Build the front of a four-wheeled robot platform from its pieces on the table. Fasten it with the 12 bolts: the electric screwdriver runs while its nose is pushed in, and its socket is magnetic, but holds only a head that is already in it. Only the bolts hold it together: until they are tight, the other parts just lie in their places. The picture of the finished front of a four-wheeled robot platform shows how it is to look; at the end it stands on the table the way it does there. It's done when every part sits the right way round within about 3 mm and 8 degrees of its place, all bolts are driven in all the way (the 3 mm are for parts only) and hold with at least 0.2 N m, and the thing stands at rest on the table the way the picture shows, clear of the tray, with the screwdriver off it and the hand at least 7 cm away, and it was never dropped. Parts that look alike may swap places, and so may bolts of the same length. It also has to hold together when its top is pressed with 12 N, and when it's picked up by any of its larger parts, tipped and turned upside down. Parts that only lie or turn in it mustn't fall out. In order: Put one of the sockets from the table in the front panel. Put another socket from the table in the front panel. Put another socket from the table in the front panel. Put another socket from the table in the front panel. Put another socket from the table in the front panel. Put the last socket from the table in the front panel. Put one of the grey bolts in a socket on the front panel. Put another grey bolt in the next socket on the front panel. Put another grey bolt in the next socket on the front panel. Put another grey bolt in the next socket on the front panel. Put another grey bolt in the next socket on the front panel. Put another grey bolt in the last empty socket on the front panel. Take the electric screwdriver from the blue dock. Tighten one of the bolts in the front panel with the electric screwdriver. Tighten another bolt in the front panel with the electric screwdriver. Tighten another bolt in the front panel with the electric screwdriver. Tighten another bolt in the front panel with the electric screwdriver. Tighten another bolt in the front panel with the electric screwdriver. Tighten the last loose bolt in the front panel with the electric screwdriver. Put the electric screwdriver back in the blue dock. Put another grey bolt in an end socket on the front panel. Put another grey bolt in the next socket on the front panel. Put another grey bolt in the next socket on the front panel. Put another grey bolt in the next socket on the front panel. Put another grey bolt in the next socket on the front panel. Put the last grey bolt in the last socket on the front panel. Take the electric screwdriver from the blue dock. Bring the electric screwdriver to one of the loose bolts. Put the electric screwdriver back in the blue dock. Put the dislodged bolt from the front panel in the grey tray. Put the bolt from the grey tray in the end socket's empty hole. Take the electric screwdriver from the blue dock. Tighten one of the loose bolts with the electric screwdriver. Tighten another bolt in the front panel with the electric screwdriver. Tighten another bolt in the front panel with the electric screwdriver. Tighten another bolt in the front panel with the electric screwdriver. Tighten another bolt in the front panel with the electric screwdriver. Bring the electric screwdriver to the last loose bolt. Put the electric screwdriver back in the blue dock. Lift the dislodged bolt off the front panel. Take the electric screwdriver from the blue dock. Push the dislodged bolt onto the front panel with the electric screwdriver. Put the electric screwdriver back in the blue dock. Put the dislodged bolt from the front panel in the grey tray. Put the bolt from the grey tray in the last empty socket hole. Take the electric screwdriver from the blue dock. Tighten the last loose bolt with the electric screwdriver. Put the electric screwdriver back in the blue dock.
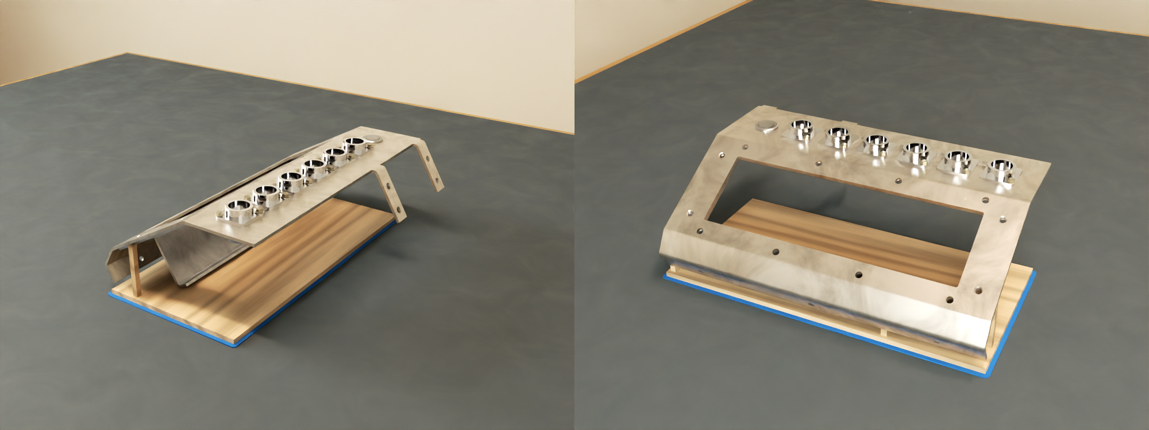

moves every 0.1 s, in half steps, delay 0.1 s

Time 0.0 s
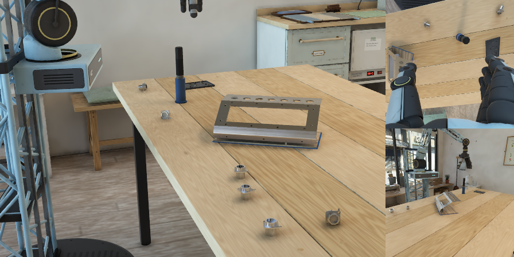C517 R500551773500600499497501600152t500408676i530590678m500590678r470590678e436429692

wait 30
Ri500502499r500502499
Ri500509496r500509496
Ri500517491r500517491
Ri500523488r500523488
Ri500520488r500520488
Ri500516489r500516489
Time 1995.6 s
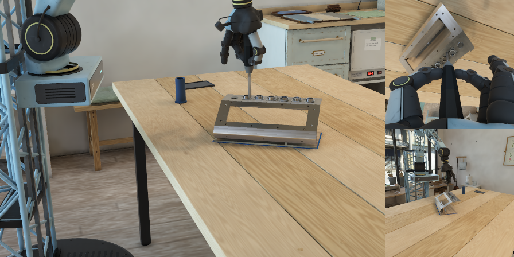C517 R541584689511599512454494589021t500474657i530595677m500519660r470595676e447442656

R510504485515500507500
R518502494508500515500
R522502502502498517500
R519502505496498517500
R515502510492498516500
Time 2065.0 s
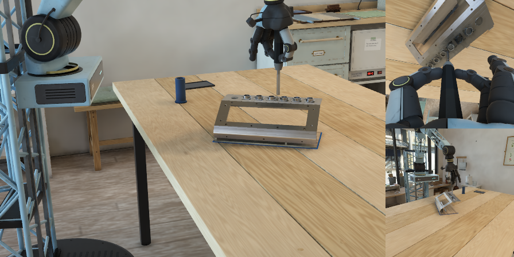C517 R564582687509599511454495589021t500474658i530595677m500519660r470595676e463451654

hold
hold
R498498499
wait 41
R500498500
R500500500499502502500
R500504500
R499506502
R498504499
R500504500
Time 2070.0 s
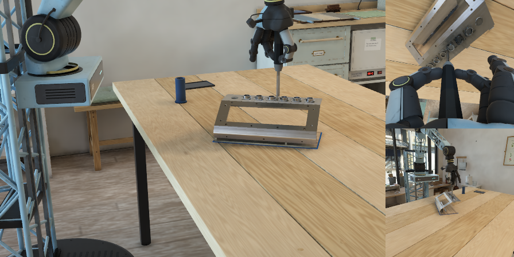C517 R564583687508599510455495589021t500474658i530595677m500519660r470595676e464452654

R500506500
R500504500
R500502500
Rm500480489
hold
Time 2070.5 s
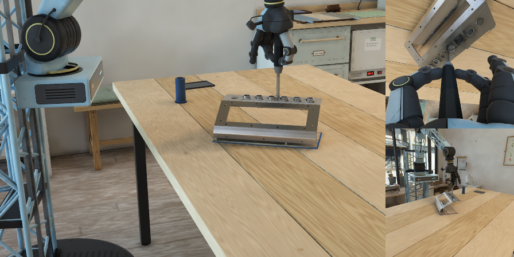C517 R564585687508599510455495589021t500474658i530595677m500519660r470595676e465452654

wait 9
R498498499
hold
R498498496
hold
hold
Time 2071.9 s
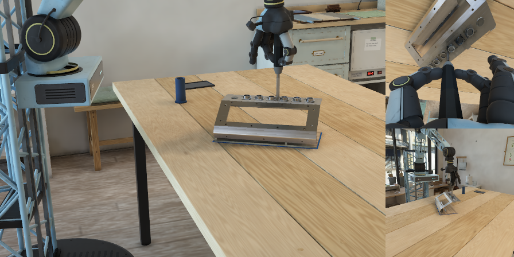C517 R564585686508599510455495589021t500474658i530595677m500519660r470595676e464452654

R498498499t500513494
R498498496
R498498496
R498498496
hold
R497498497
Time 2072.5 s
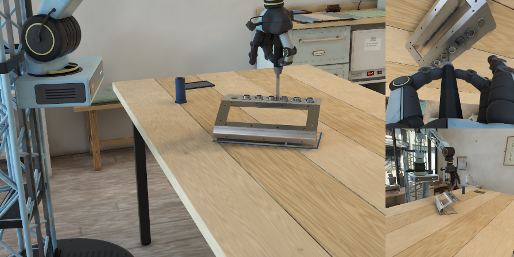C517 R563585686508599510455495589021t500474658i530595677m500519660r470595676e464452653

hold
R498498496
hold
hold
R498498499
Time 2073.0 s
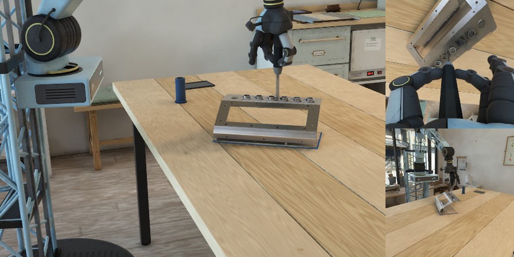C517 R563585685508599510455495589021t500474658i530595677m500519660r470595676e464452653

R498498496
R498498496
hold
hold
hold
hold
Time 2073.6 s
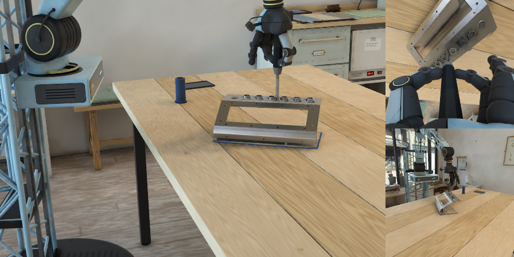C517 R563585684508599510455495589021t500474658i530595677m500519660r470595676e464452653

hold
hold
hold
hold
hold
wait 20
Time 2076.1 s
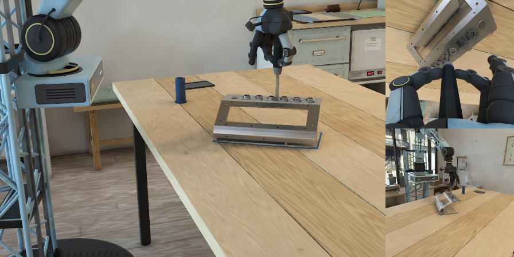C517 R563585684508599510455495589021t500474658i530595677m500519660r470595676e464452653

hold
hold
hold
hold
hold
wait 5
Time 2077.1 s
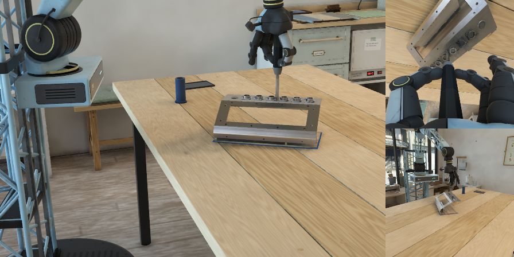C517 R563585684508599510455495589021t500474658i530595677m500519660r470595676e464452653

hold
hold
hold
hold
hold
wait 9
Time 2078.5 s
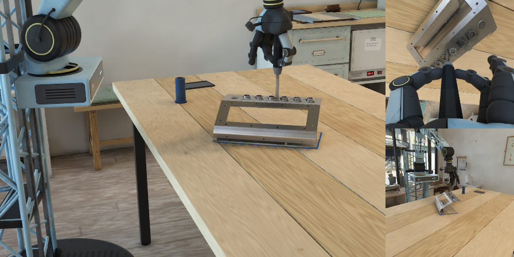C517 R563585684508599510455495589021t500474658i530595677m500519660r470595676e464452653

hold
hold
hold
hold
hold
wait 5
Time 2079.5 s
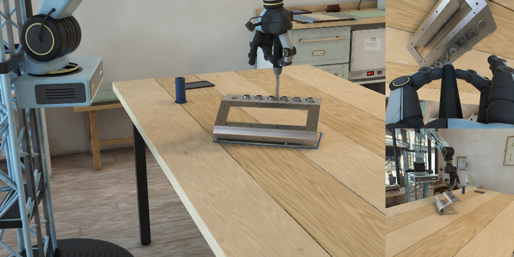C517 R563585684508599510455495589021t500474658i530595677m500519660r470595676e464452653

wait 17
R498498499
R497498497
R497498497
R497498497
R498498496
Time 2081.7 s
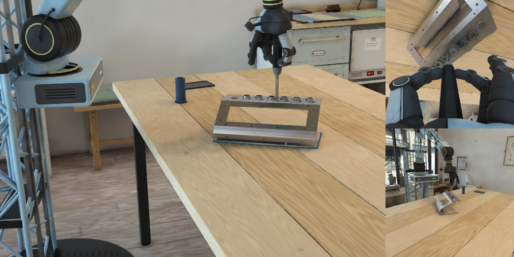C517 R562585684508599510455495589021t500474658i530595677m500519660r470595676e463452653

R498496496
R498496496
R498498496
hold
R500498497
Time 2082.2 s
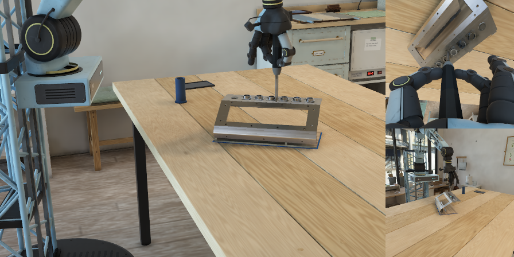C517 R562585683508599510455495589021t500474658i530595677m500519660r470595676e463451652

R498498496
hold
R500498497
R500498497
R498498496
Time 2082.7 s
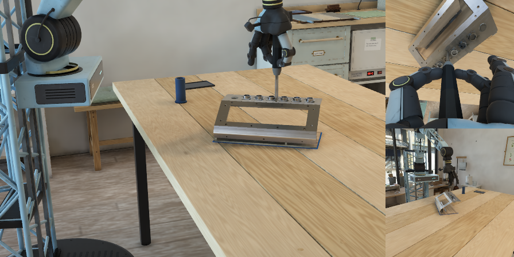C517 R562585682508599510455495589021t500474658i530595677m500519660r470595676e463451652

R498498496
hold
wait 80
R499496502
R500496503
R500494503
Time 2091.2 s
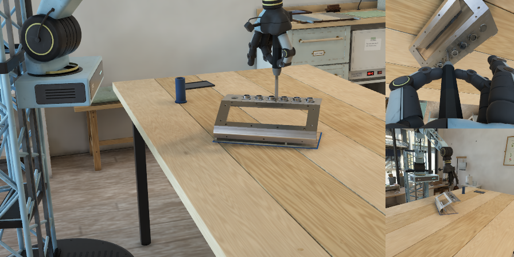C517 R562585682508599510455495589021t500474658i530595677m500519660r470595676e462451652

R499492502
R500486500
R500484500
R500482500
R500484500
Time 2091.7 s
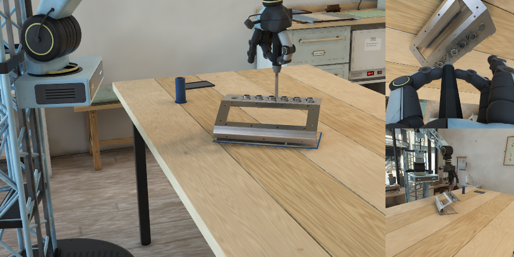C517 R562583682508599510455495589021t500474658i530595677m500519660r470595676e462451652

hold
hold
hold
hold
hold
hold
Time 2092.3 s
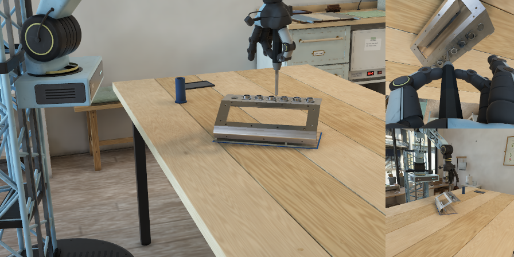C517 R562581682508599510455495589021t500474658i530595677m500519660r470595676e461450652

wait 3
R499494502
R497486503
R494476508
R483468520
R472466537500498500500
R461474553498494499500
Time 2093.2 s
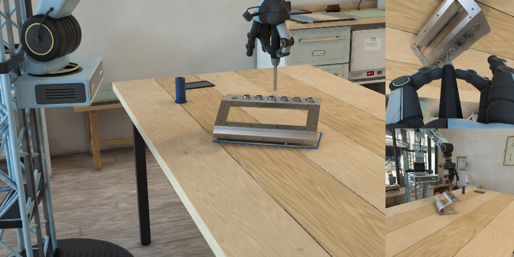C517 R560577684508599510455495589021t500474658i530595677m500519660r470595676e458448653

R455486564500490500500
R452496570500486500500
R452502570500484500500
R451504568500482500500
R450504565502480501500
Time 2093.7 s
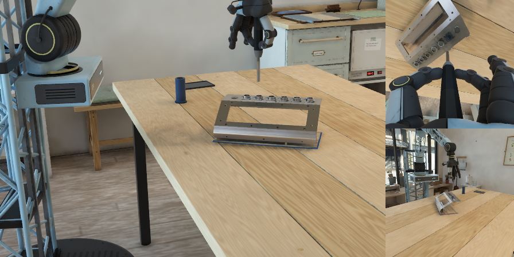C517 R548574701508599511446496584021t500474658i530595677m500519660r470595676e450443660

R450502565502480501500
R449502567502478501500
R451502568500476500500
R453502565500476500500
R453502565502476501500
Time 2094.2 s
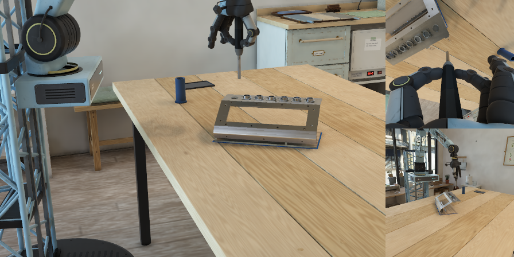C517 R535575719506599512430495572021t500474658i530595677m500519660r470595676e447441664

R452502564502476501500
R452502567502476501500
R452504567502476501500
R452506570502476501500
R452504570500476500500
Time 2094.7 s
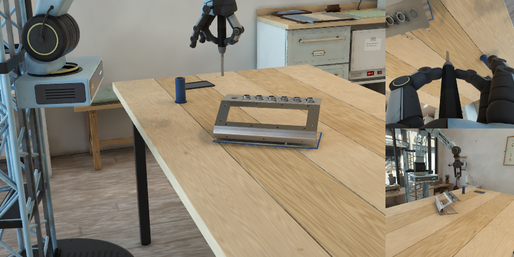C517 R522577737502599513416495554021t500474658i530595677m500519660r470595676e446441668

R451504571500476500500
R451504568502478501500
R451504568503480500500
R452504567501482498500
R452502567500484500500
